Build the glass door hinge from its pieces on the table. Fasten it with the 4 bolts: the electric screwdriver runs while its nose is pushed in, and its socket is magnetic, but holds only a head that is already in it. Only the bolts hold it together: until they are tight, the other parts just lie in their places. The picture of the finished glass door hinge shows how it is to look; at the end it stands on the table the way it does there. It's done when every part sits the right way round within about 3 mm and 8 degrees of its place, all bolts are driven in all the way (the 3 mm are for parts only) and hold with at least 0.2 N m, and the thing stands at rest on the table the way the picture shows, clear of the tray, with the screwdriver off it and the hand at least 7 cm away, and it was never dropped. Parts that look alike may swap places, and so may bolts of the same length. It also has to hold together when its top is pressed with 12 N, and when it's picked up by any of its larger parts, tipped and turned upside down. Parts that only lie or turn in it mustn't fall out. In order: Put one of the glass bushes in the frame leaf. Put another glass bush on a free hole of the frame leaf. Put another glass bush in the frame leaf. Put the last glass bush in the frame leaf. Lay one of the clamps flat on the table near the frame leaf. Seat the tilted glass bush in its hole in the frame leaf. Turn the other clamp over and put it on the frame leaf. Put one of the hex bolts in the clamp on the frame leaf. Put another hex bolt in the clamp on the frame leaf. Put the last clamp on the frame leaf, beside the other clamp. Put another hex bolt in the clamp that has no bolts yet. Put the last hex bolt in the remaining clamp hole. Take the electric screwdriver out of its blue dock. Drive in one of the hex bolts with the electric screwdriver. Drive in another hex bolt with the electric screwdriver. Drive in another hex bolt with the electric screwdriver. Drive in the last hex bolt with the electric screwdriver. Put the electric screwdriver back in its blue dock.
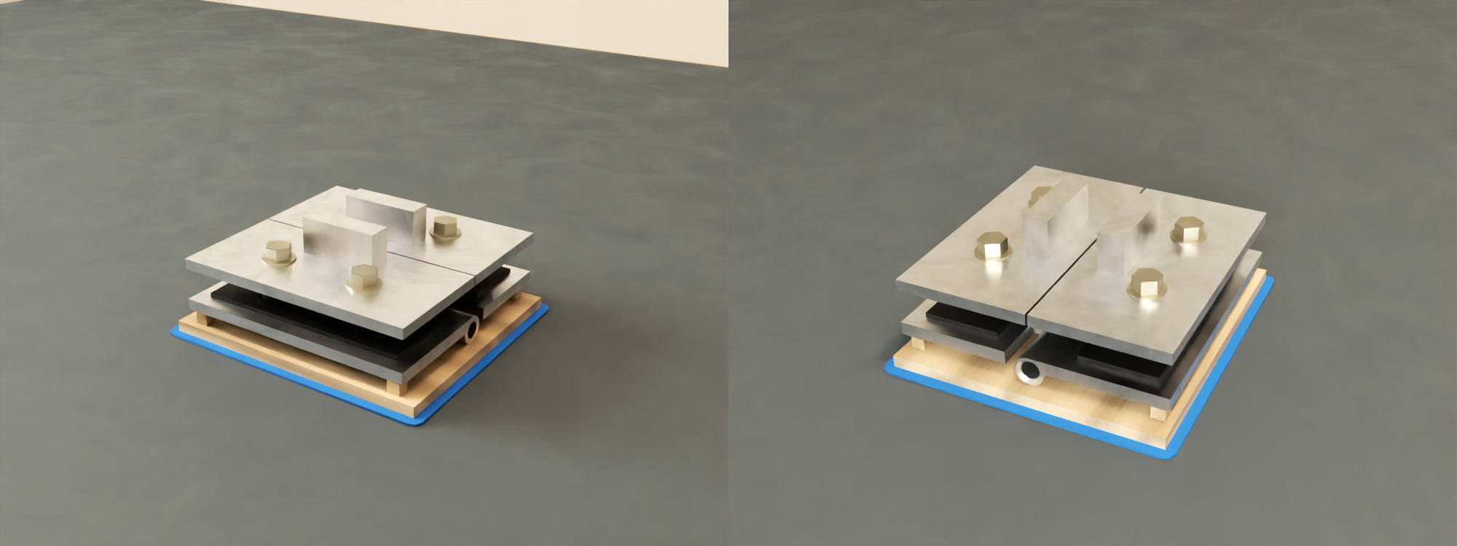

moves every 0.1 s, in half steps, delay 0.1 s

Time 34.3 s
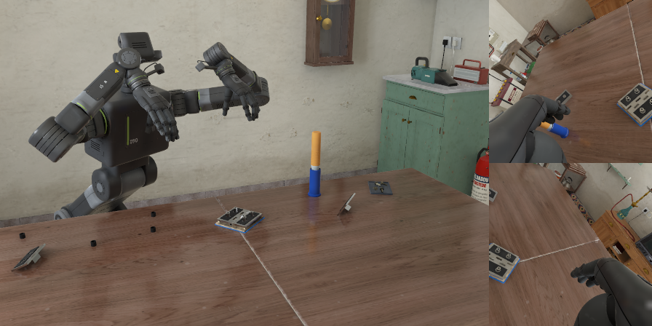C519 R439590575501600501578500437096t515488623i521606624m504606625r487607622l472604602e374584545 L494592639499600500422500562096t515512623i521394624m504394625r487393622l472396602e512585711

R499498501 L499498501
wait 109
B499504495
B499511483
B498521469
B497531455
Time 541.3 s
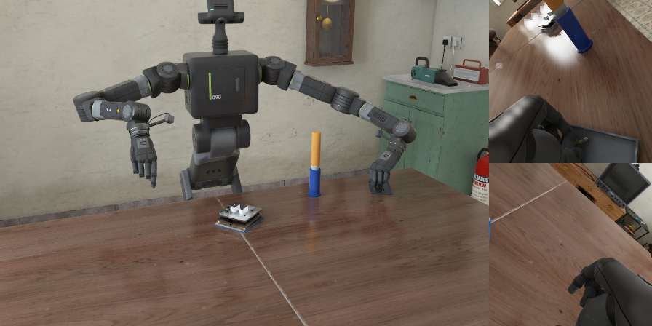C519 R427631585502600500533500406030t516516624i515578625m506544574r490540566l478539559e360586661 L623663647499600500582500557001t515465625i516441626m506456574r490460565l479461559e603597717

Li500502499m500500497r500499498l500500498
hold
L500500502
L500498502r500500499
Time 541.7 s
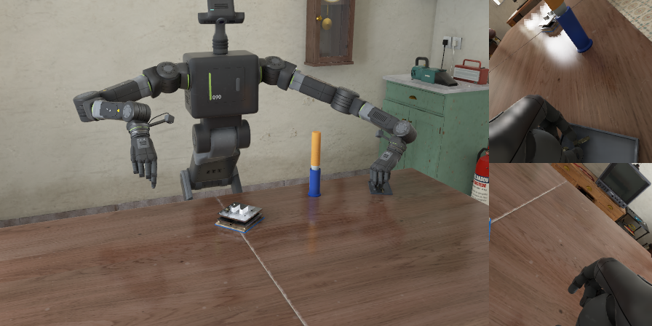C519 R427631585502600500533500406030t516516624i515578625m506544574r490540566l478539559e360586661 L623663647499600501582500557001t515465624i516441625m506456571r490459563l479461557e603597717

L500494502
L500486502
L498476502498500498500t500498499
L494468501494498497500
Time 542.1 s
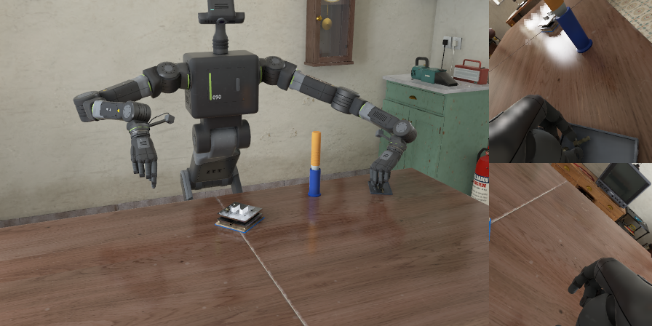C519 R427631585502600501533500406030t516516624i515578625m506544574r490540566l478539559e360586661 L623662647500600501582500557001t515465624i516441625m506456571r490459562l479461557e603597718

L490466502491496495500
L482464499483494489500
L474462496476492482500
L463468492471490477500
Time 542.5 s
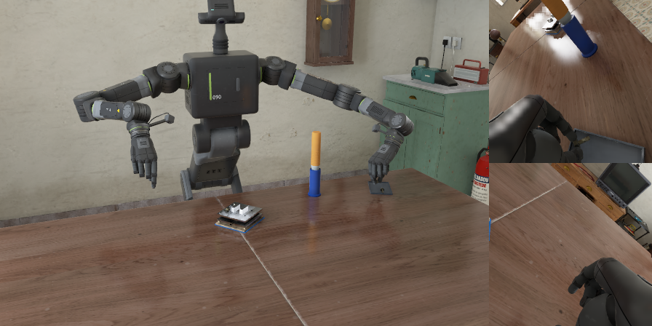C519 R427631585502600501533500406030t516516624i515578625m506544574r490540566l478539559e360586661 L621656647505600494581500559001t515465624i516441625m506456571r490459562l479461557e607595727

L455476491465488474500
L451482490464488472500
L453488491464488472500
L455498487468490473500
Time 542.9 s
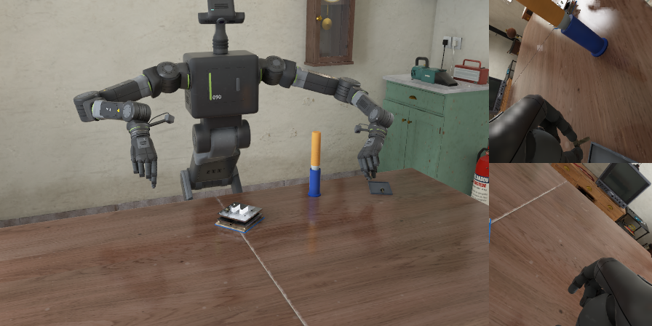C519 R427631585502600500533500406030t516516624i515578625m506544574r490540566l478539559e360586661 L613651644526592471575499566001t515465624i516441625m506456571r490459562l479461557e610589746

L459504488470490473500
L461510488473492476500
L465512489475492478500
L467514489477494480500e486548512
